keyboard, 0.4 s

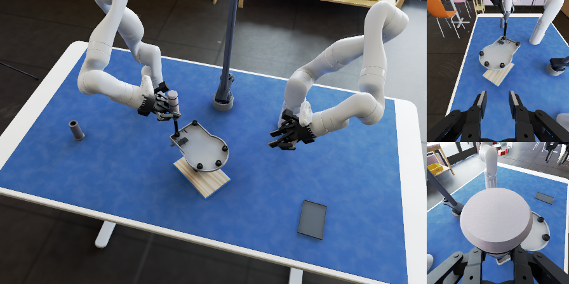R -130 969 843, 73 65 21, 27 1 -96, 34. L 230 959 714, -69 70 17, 24 0 97, 39. Camera 1309, 1 81 59, 100 -2 0

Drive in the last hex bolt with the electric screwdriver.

R> d1 f2 x34
